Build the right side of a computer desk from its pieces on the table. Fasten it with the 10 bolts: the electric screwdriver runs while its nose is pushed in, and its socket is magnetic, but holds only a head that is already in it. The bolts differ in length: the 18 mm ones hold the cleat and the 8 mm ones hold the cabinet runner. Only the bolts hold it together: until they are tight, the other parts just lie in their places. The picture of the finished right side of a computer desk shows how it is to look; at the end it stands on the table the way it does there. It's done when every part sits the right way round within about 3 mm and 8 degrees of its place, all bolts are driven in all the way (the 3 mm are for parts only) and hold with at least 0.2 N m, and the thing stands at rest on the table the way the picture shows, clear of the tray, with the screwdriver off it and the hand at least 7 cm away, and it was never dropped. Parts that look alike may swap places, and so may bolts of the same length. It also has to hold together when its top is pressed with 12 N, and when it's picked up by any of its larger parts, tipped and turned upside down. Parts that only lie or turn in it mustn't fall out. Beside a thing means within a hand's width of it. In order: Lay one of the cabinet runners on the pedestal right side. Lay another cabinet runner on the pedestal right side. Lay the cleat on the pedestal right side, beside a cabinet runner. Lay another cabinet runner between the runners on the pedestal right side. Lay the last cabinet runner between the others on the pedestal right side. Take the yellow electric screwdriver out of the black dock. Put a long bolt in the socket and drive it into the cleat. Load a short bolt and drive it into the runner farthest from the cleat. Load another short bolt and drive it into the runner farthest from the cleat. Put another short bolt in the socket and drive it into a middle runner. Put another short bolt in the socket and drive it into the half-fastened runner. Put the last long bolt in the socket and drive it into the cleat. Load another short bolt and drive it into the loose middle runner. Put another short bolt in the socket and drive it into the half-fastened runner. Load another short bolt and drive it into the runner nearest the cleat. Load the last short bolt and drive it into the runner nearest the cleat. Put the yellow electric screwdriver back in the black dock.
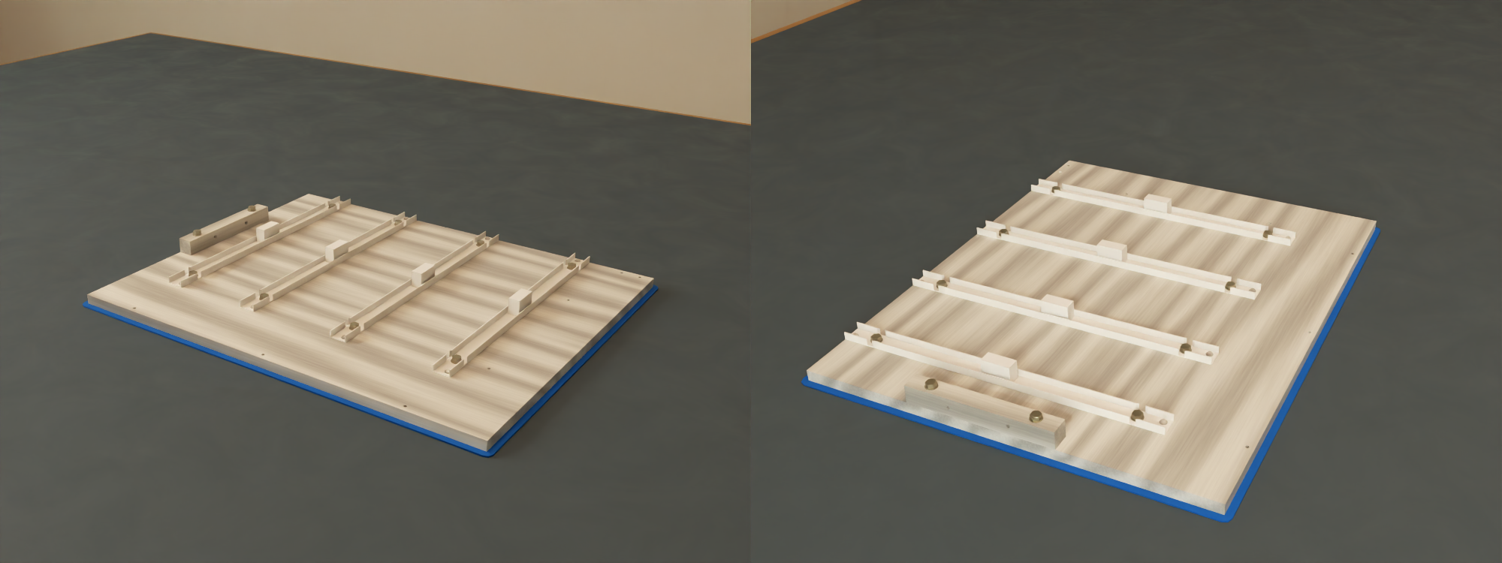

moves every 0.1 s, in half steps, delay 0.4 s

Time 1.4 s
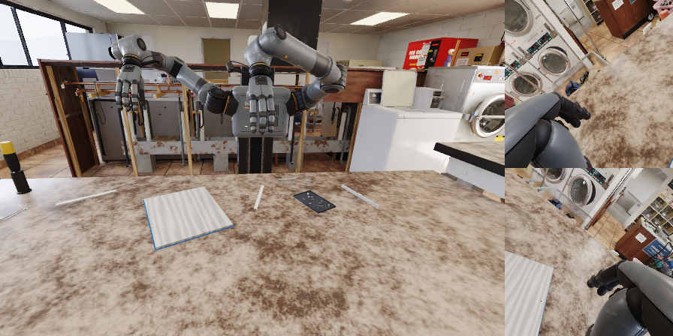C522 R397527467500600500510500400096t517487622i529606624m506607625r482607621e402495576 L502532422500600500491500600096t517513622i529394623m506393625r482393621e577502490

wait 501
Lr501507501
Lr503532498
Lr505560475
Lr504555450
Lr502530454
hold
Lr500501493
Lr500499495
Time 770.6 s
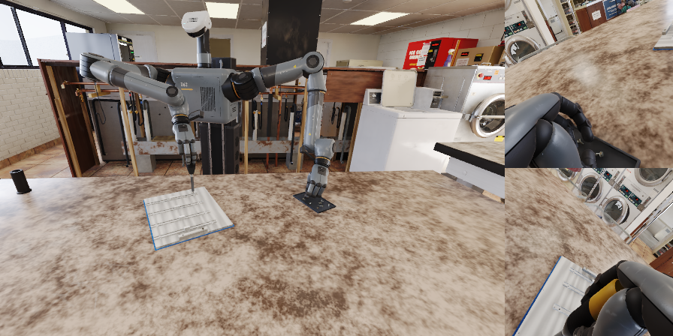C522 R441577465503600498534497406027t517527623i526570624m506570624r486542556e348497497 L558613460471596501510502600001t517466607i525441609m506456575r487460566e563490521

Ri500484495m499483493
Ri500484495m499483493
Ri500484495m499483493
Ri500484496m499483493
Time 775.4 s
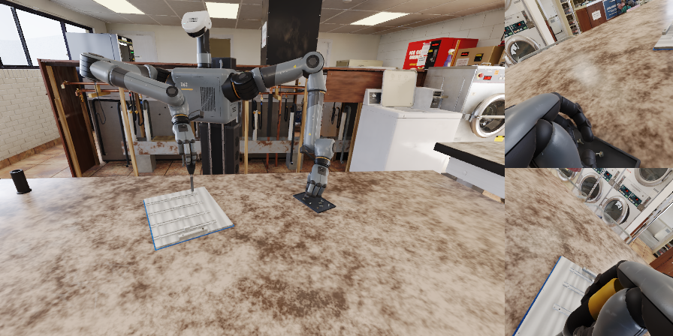C522 R441577465503600498534497406027t517527623i526570625m506570624r486542556e348497497 L558613460471596501510502600001t517466607i525441609m506456575r487460566e563490522

Ri500484496m499483493
Ri500484496m499483493
Ri500484496m499483493
Ri500484496m499483493
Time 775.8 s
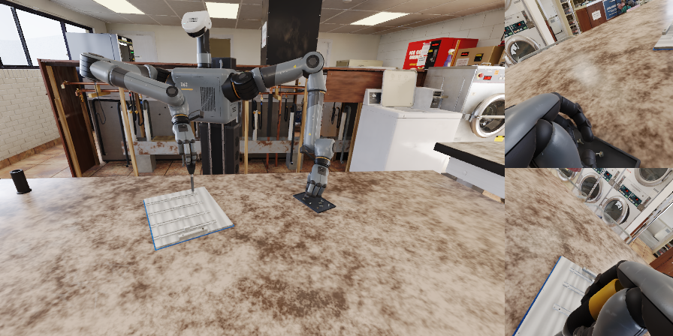C522 R441577465503600498534497406027t517527623i526570624m506570624r486542556e348497497 L558613460471596501510502600001t517466607i525441609m506456575r487460566e563490522

Ri500484495m499483493
Ri500484495m499483493
Ri500484495m499483493
Ri500484496m499483493
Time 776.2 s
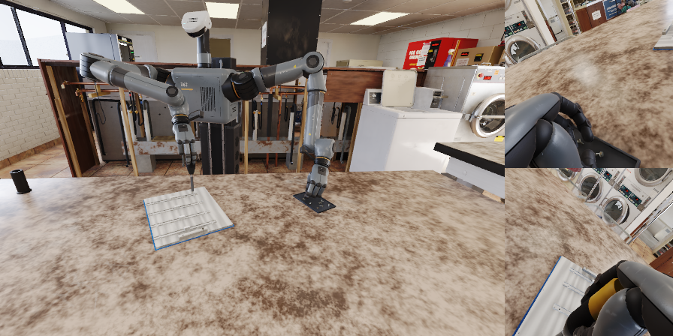C522 R441577465503600498534497406027t517527623i526570625m506570624r486542556e348497497 L558613460471596501510502600001t517466607i525441609m506456575r487460566e563490522

Ri500484496m499483493
Ri500484496m499483493
Ri500484496m499483493
Ri500484495m499483493
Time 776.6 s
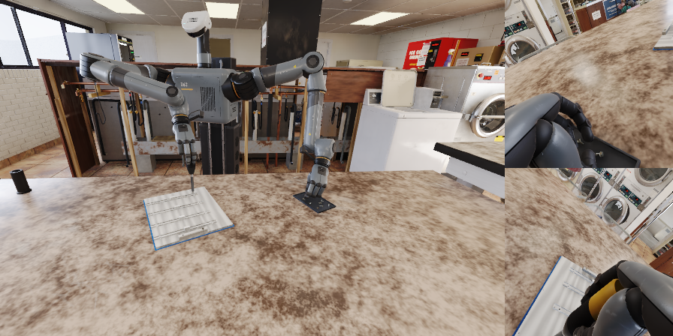C522 R441577465503600498534497406027t517527623i526570624m506570624r486542556e348497497 L558613460471596501510502600001t517466607i525441609m506456575r487460566e563490522

Ri500484495m499483493
Ri500484495m499483493
Ri500484496m499483493
Ri500484496m499483493
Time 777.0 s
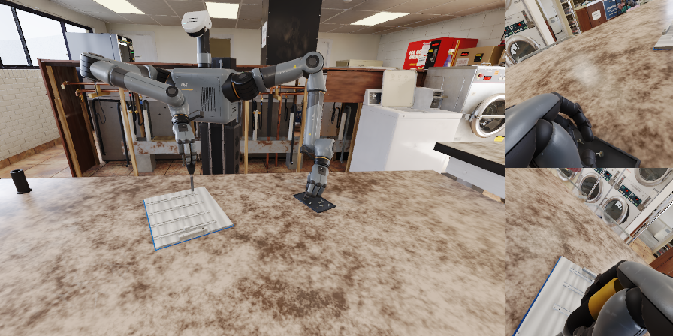C522 R441577465503600498534497406027t517527623i526570625m506570624r486542556e348497497 L558613460471596501510502600001t517466607i525441609m506456575r487460566e563490522

Ri500484496m499483493
Ri500484496m499483493
Ri500484496m499483493
Ri500484495m499483493
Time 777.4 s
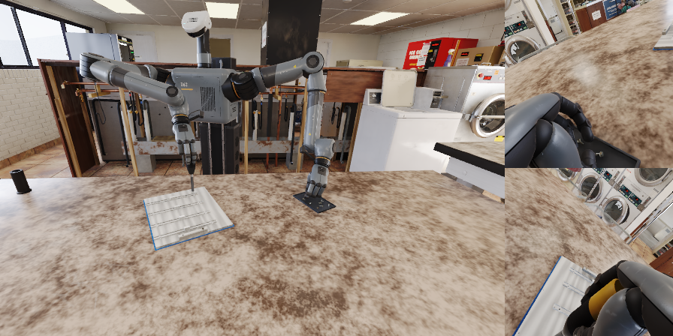C522 R441577465503600498534497406027t517527623i526570624m506570624r486542556e348497497 L558613460471596501510502600001t517466607i525441609m506456575r487460566e563490522

Ri500484495m499483493
Ri500484495m499483493
Ri500484496m499483493
Ri500484496m499483493
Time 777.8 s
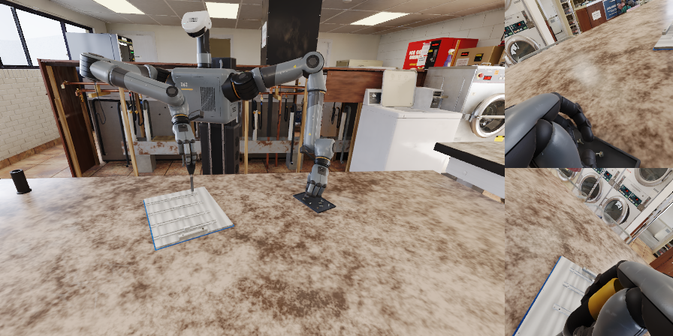C522 R441577465503600498534497406027t517527623i526570625m506570624r486542556e348497497 L558613460471596501510502600001t517466607i525441609m506456575r487460566e563490522

Ri500484496m499483493
Ri500484496m499483494
Ri500484496m499483494
R500500500i500484495m499483493
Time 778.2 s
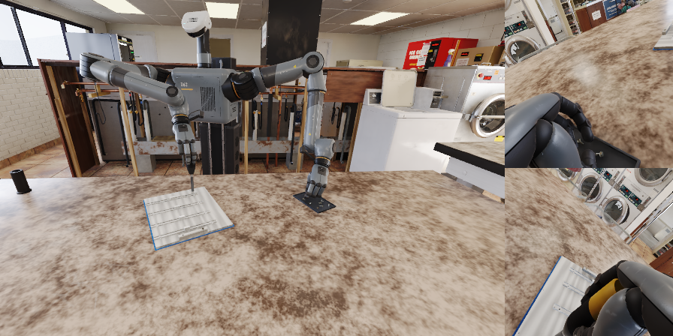C522 R441577465503600498534497406027t517527623i526570624m506570624r486542556e348497497 L558613460471596501510502600001t517466607i525441609m506456575r487460566e563490522

R503504499i500483495m499482493
R503506499i500483496m499482493
R503504499i500484496m499482493
R500504500498500499500i500484496m499482493
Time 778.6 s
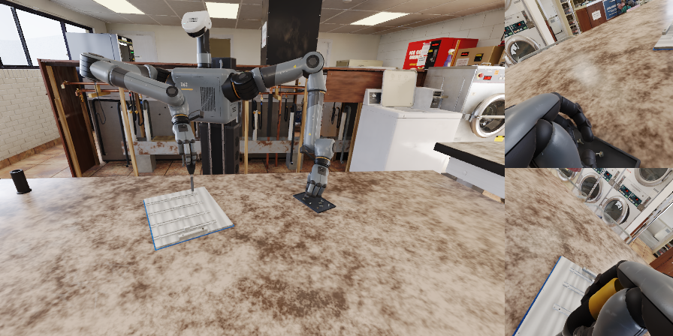C522 R441577465503600498534497406027t517527623i526570625m506570624r486542556e348497497 L558613460471596501510502600001t517466607i525441609m506456575r487460566e563490522

R499504502i500484495m499482493
R499504502i500483495m499482493
R499502502i500484495m499482493
R497502501i500484496m499483493
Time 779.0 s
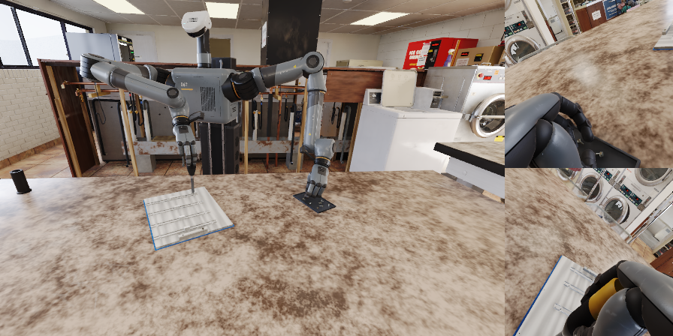C522 R442579465503600498534497406027t517527623i526570625m506570624r486542556e349498496 L558613460471596501510502600001t517466607i525441609m506456575r487460566e563490522

R498502499i500484496m499483493
R500502500i500484496m499482493
Ri500483495m499482493
R502502501i500483495m499482493
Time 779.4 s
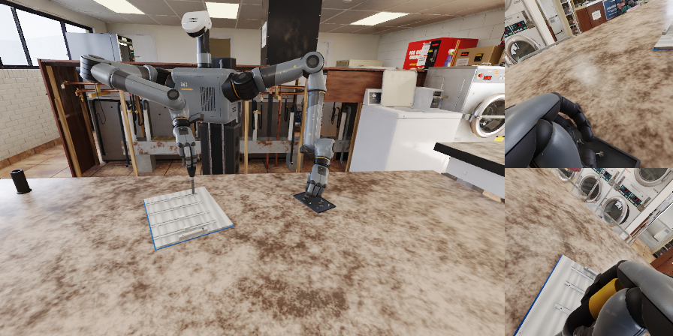C522 R441580465503600497534496406027t517527623i526570625m506570624r486542556e349499496 L558613460471596501510502600001t517466607i525441609m506456575r487460566e563490522

R502504501i500484495m499482493
R498498499i500484496m499482493
Ri500484496m499482493
Ri500484496m499482493
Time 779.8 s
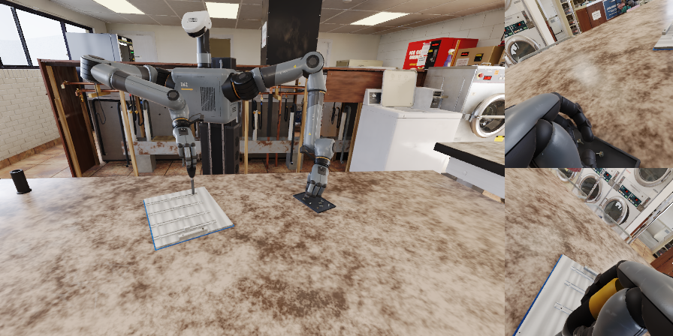C522 R441580465503600497534496406027t517527623i526570625m506570624r486542556e349499496 L558613460471596501510502600001t517466607i525441609m506456575r487460566e563490521

Ri500483495m499482493
Ri500483495m499482493
Ri500483496m499482493
Ri500484496m499482493
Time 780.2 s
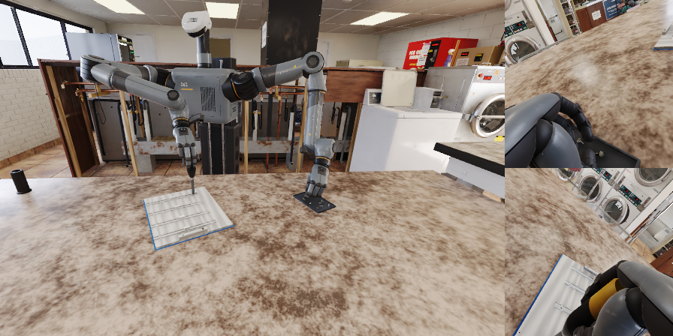C522 R441580465503600497534496406027t517527623i526570625m506570624r486542556e349499496 L558613460471596501510502600001t517466607i525441609m506456575r487460566e563490521

Ri500484496m499482493
Ri500483495m499482493
Ri500483495m499482493
Ri500483495m499482493
Ri500484496m499482493
Ri500484496m499482493
Ri500484495m499482492
Ri500483495m499482492
Ri500484495m499482493
Ri500484496m499483493
Ri500484496m499483493
Ri500484496m499482493
Ri500483495m499482493
Ri500483495m499482493
Ri500484495m499482493
Ri500484496m499482493
Ri500484496m499482493
Ri500484496m499482493
Ri500483495m499482492
Ri500483495m499482492
Ri500483495m499482492
Ri500484496m499482493
Ri500484496m499482493
Ri500484496m499482493
Ri500483495m499482492
Ri500483495m499482492
Ri500483495m499482492
Ri500484496m499482493
Rt504534486i500484496m499482493
Ri500484496m499482493
Ri500483495m499482492
Ri500483495m499482492
Ri500483495m499482492
Ri500484496m499482493
Ri500484496m499482493
Ri500484496m499482493
Ri500483495m499482492
Ri500483495m499482492
Ri500483495m499482492
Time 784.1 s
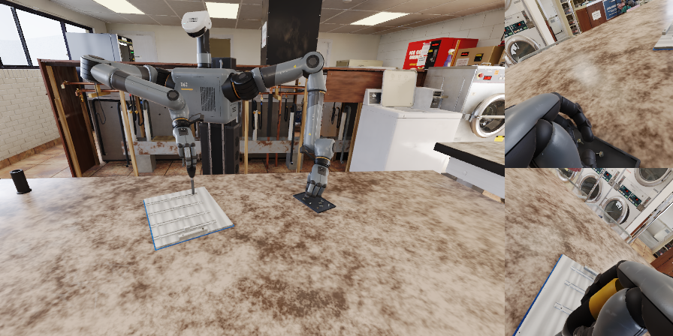C522 R441580465503600497534496406027t517527623i526570625m506570624r486542556e349499496 L558613460471596501510502600001t517466607i525441609m506456575r487460566e563490522

Ri500484496m499482493
Ri500484496m499482493
Ri500484496m499482493
R500502500i500483495m499482492
R500508500i500483495m499482492
R499510502i500483495m499482492
R499510502i500484496m499482493
Ri500484496m499483493
Ri500484496m499483493
Ri500484495m499482493
Ri500484495m499482493
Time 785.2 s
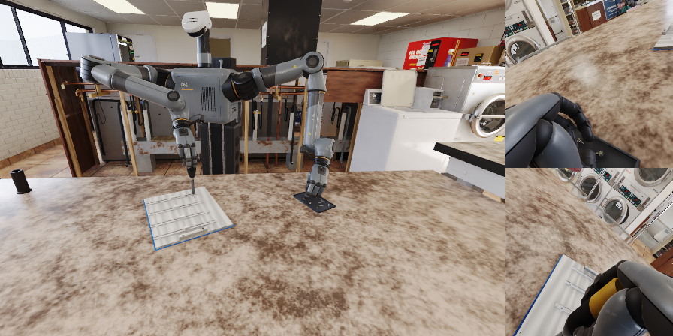C522 R442581465504600497534496406027t517527623i526570624m506570624r486542556e349499496 L558613460471596501510502600001t517466607i525441609m506456575r487460566e563490521

R498506499i500484495m499482493
R497508496i500484496m499482493
Ri500484496m499482493
R496506498i500484496m499482493
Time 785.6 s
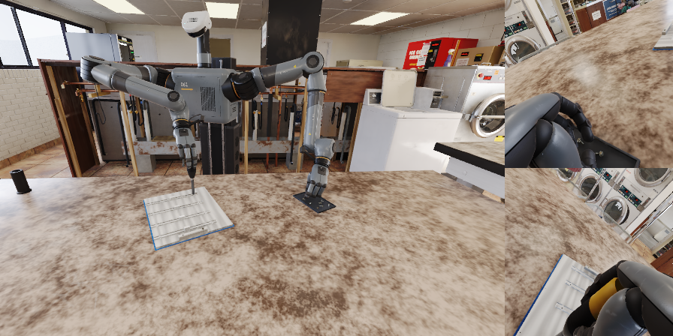C522 R442581465504600497534496406027t517527623i526570624m506570624r486542556e349500496 L558613460471596501510502600001t517466607i525441609m506456575r487460566e563490521

R496506498i500484496m499482493
R498508499i500484496m499482493
R498508499t504533486i500483495m499482492
Ri500483495m499482492
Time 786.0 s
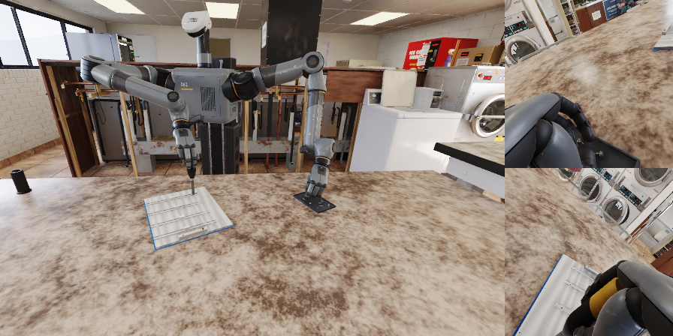C522 R441581465504600497534496406027t517527623i526570624m506570624r486542556e349500496 L558613460471596501510502600001t517466607i525441609m506456575r487460566e563490521

Ri500484496m499482493
R498508499i500484496m499482493
Ri500484496m499482493
Ri500483496m499482493
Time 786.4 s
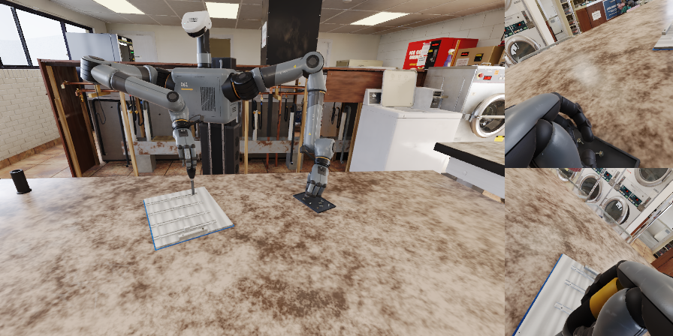C522 R441582465504600497534496406027t517527623i526570624m506570624r486542556e349500496 L558613460471596501510502600001t517466607i525441609m506456575r487460566e563490521

Ri500483496m499482493
Ri500484496m499482493
R498508499i500484495m499482492
Ri500484495m499482492
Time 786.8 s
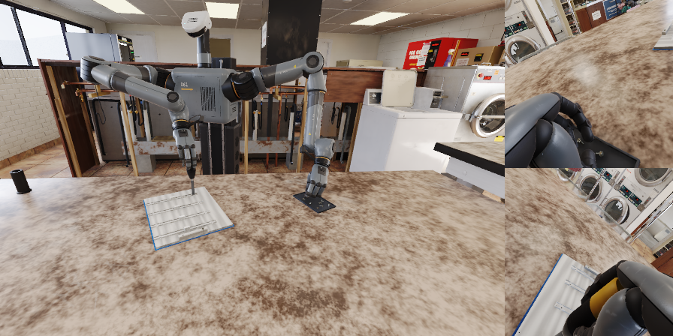C522 R441582465504600497534496406027t517527623i526570625m506570624r486542556e349500496 L558613460471596501510502600001t517466607i525441609m506456575r487460566e563490521

R497508501i500484495m499482492
Ri500484496m499482493
Ri500484496m499482493
R498508499i500484496m499482493
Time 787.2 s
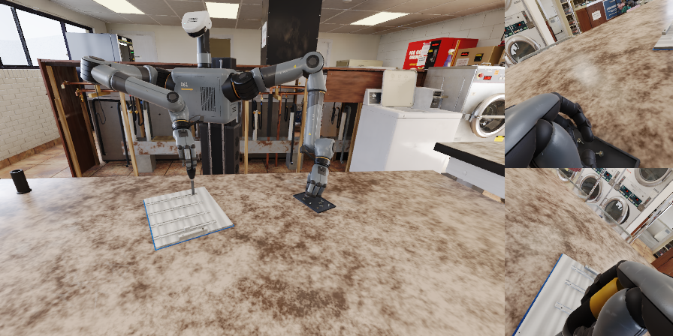C522 R441582464504600497534496406027t517527623i526570624m506570624r486542556e349500496 L558613460471596501510502600001t517466607i525441609m506456575r487460566e563490521

Ri500484496m499482493
Rt508533487i500485496m499481493
R497508501t514534487i501487496m499480492
Ri500486496m499480492
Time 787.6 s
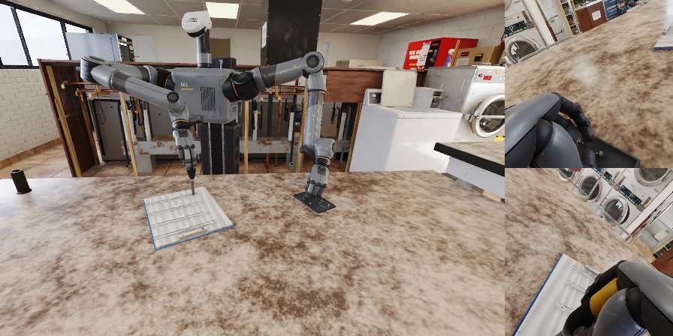C522 R441582465504600497534496406027t514527623i526570624m506571624r486542556e349500496 L558613460471596501510502600001t517466607i525441609m506456575r487460566e563490521

Ri500484496m499482493
Rt504534486i500483495m499483493
Rt503534486i500483495m499484493
Ri500483495m499484493
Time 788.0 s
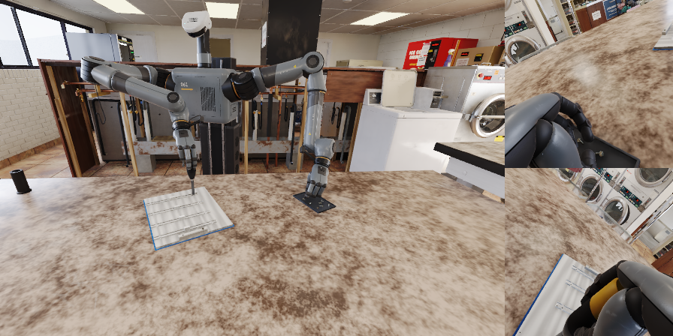C522 R442582465504600497534496406027t518527623i526570624m506570624r486542556e349500496 L558613460471596501510502600001t517466607i525441609m506456575r487460566e563490522

Rt503534486i500483495m499484493e495522502
Ri500484495m499484493
Rt503534486i500484495m499484493
Ri500484495m499484493
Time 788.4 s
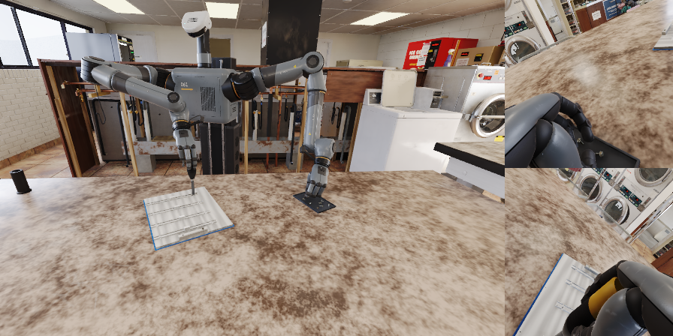C522 R442582465503600497534496406027t519527623i526570624m506569623r486542556e349500496 L558613460471596501510502600001t517466607i525441609m506456575r487460566e563490521

Rt503534486i500484496m499483493
Ri500484496m499483493
Ri500484496m499483493
Ri500483496m499483494
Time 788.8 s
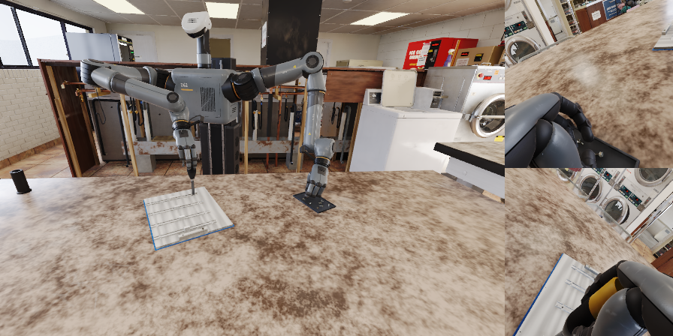C522 R442582465503600497534496406027t518527623i526570624m506570623r486542556e348502496 L557613460471596501510502600001t517466607i525441609m506456575r487460566e563490522

Ri500483496m499483494
Rt503534486i500483495m499483493
Ri500483495m499483493
Ri500483495m499483493
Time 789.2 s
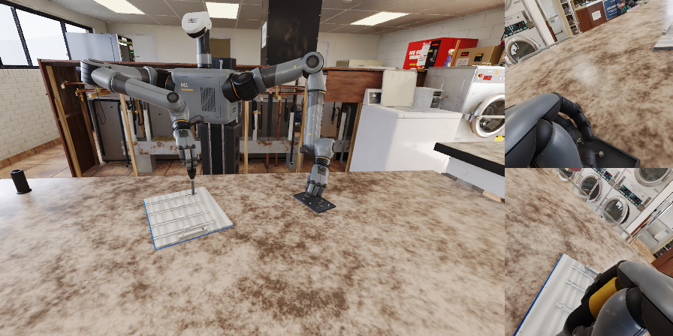C522 R442582465503600497534496406027t518527623i526570624m506570623r486542556e348502496 L558613460471596501510502600001t517466607i525441609m506456575r487460566e563490522

Ri500484496m499483493
Ri500484496m499483493
Ri500484496m499483493
Ri500484496m499483493
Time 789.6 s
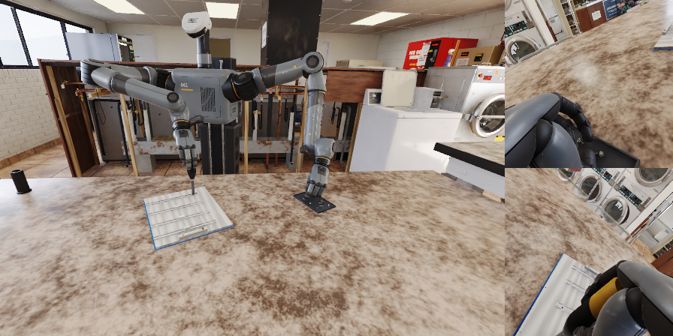C522 R442582465503600497534496406027t517527623i526570624m506570624r486542556e348502496 L558613460471596501510502600001t517466607i525441609m506456575r487460566e563490522

Ri500484496m499483493
Ri500483496m499483493
Ri500483496m499483493
Ri500483495m499483493
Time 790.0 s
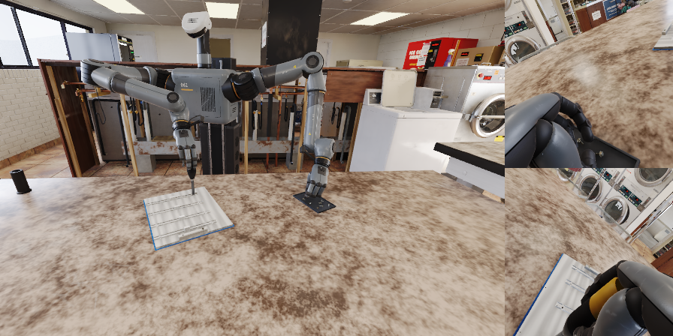C522 R442582465504600497534496406027t517527623i526570624m506570624r486542556e348502496 L558613460471596501510502600001t517466607i525441609m506456575r487460566e563490522

Ri500483495m499483493
Ri500484495m499483493
Ri500484495m499483493
Ri500484496m499483493
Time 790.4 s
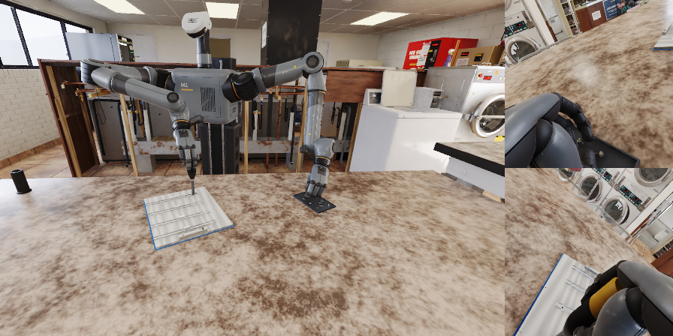C522 R442582465504600497534496406027t517527623i526570625m506570624r486542556e348502496 L558613460471596501510502600001t517466607i525441609m506456575r487460566e563490522

Ri500484496m499483493
Ri500484496m499483493
Ri500483496m499483493
Ri500483496m499483493
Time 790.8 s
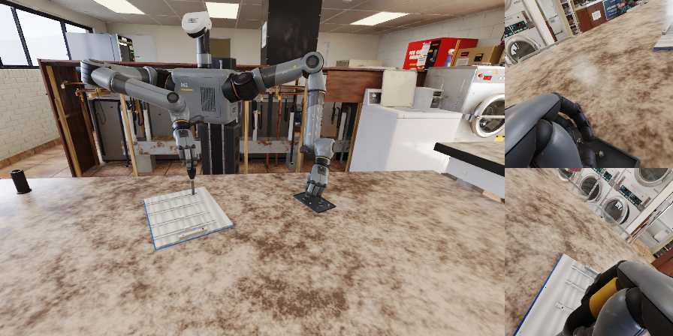C522 R442582465504600497534496406027t517527623i526570624m506570624r486542556e348502496 L558613460471596501510502600001t517466607i525441609m506456575r487460566e563490522

Ri500483496m499483493
Ri500483495m499483493
Ri500483495m499483493
Ri500484495m499483493
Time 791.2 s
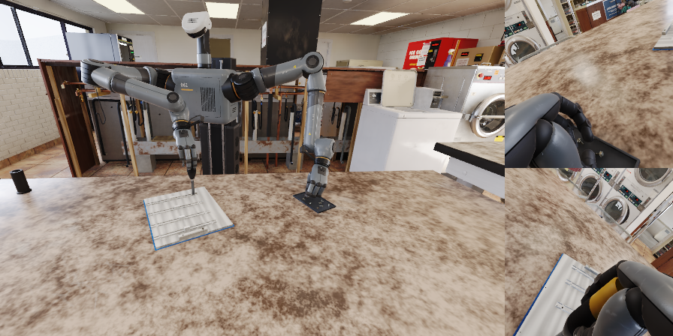C522 R442582465504600497534496406027t517527623i526570625m506570624r486542556e348502496 L558613460471596501510502600001t517466607i525441609m506456575r487460566e563490522

Ri500484495m499483493
Ri500484496m499483493
Ri500484496m499483493
Ri500484496m499483493
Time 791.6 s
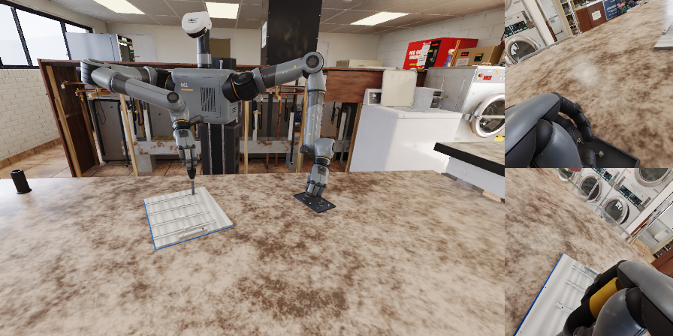C522 R442582465504600497534496406027t517527623i526570624m506570624r486542556e348502496 L558613460471596501510502600001t517466607i525441609m506456575r487460566e563490522

Ri500483496m499482493
Ri500483496m499482493
R498500499i500483496m499482493 L496506500500504500500
R498490499i500484495m499483493 L493512501500508500500
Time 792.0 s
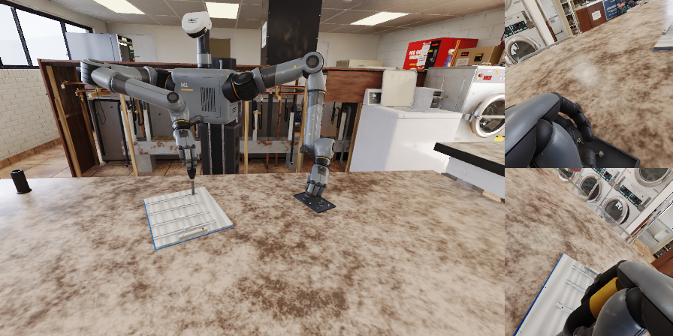C522 R442582465504600497534496406027t517527623i526570624m506570624r486542556e348502496 L558613460471596501510502600001t517466607i525441609m506456575r487460566e563490522

R498478499i500483495m499483493 L491516500500508500500
R501468498i500483495m499482492 L491516500500508500500
R502466501i500484496m499482493 L497512501e500504478
R501476503i500484496m499482493 L500508500
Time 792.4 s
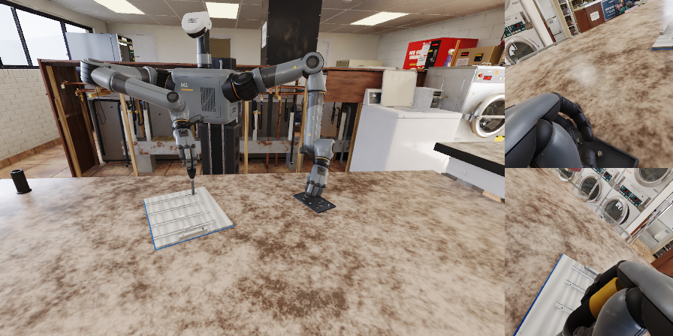C522 R441581465503600497534496406027t517527623i526570625m506570624r486542556e348502496 L557614460471596501513502599001t517466607i525441609m506456575r487460566e563491521

R500488500i500484496m499483493
Ri500483495m499482492 L500502500
Ri500483495m499482492
Ri500483495m499482492
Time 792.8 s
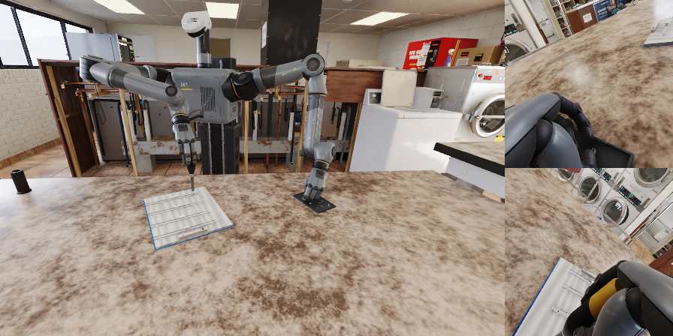C522 R442576465503600497534496406027t517527623i526570625m506570624r486542556e347499497 L556617460471596502516502599001t517466607i525441609m506456575r487460566e563492517

Ri500484495m499483493
Ri500484495m499483493
Ri500484496m499483493 L500502500
Ri500484496m499482493
Ri500484496m499482493 L501502503
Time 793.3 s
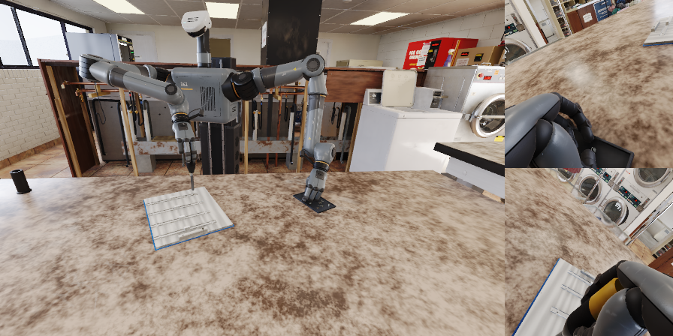C522 R442575465503600497534496406027t517527623i526570625m506570624r486542556e347498497 L556617460471596502516502599001t517466607i525441609m506456575r487460566e563492516

Ri500483496m499482493
Ri500483495m499482492 L501502503
Ri500483495m499482492
Ri500483495m499482492 L499504502
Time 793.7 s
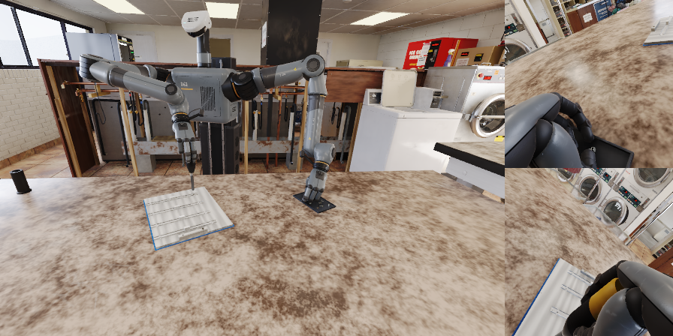C522 R442575465503600497534496406027t517527623i526570625m506570624r486542556e347498497 L556617460471596502516502599001t517466607i525441609m506456575r487460566e563493516

Ri500484496m499483493 L500506500t500500501
Ri500484495m499483493 L500500500
Ri500484495m499483493
Ri500483496m499482493 L500500500t500501501
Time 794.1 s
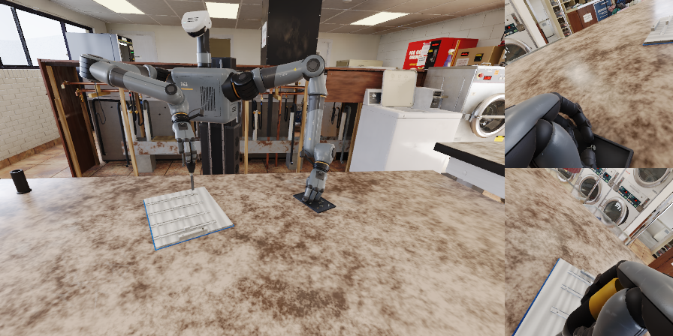C522 R442575465503600497534496406027t517527623i526570625m506570624r486542556e347498497 L556618460471596502516503599001t517466607i525441609m506456575r487460566e563493516

Ri500484496m499482493
Ri500483496m499482493
Ri500483495m499482493
Ri500483495m499482493
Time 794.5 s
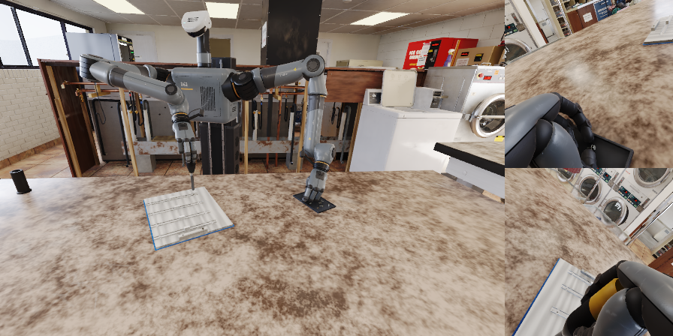C522 R442575465503600497534496406027t517527623i526570625m506570624r486542556e347498497 L556618460471596502516502599001t518466608i525441609m506456575r487460566e563493516

Ri500483495m499482493
Ri500483495m499482492
Ri500483495m499482492
Ri500483495m499482492
Ri500484496m499483493
Ri500484495m499483493
Ri500484495m499483493 Lt499502501
Ri500483495m499482493
Ri500483496m499482493
Ri500484496m499482493 Lt499502500
Ri500483496m499482493
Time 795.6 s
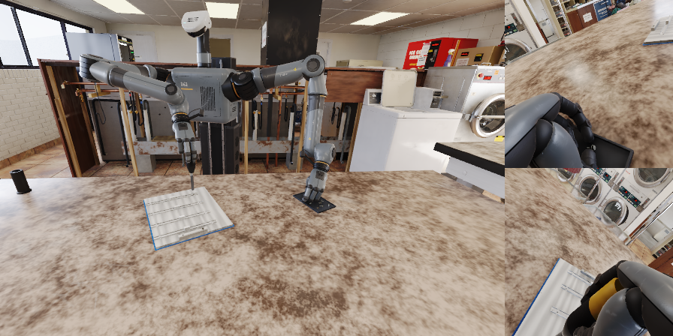C522 R442575465503600497534496406027t517527623i526570625m506570624r486542556e347498497 L556618460471596502516502599001t517466608i525441609m506456575r487460566e563493516

Rt504533487i500483495m499482493
Ri500483495m499482493
Ri500483495m499482493
Ri500483495m499482492 Lt500500501
